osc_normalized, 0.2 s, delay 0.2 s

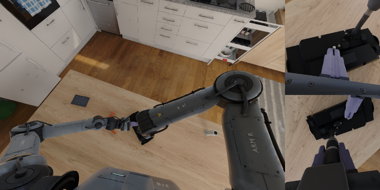R 246 -8 197, 0 0 -100, 85 52 1, 30. L 275 74 66, 17 -74 -65, -97 -23 0, 2. Base. Head 10 68. Camera 216 10 855, 37 7 -93, 18 -98 0

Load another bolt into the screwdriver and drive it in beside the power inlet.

[0.000, 0.001, -0.004, 0.000, 0.000, 0.000, 0.98, 0.000, 0.000, 0.000, 0.000, 0.000, 0.000, 0.93, 0.000, 0.000, 0.000, 0.000, 0.000]
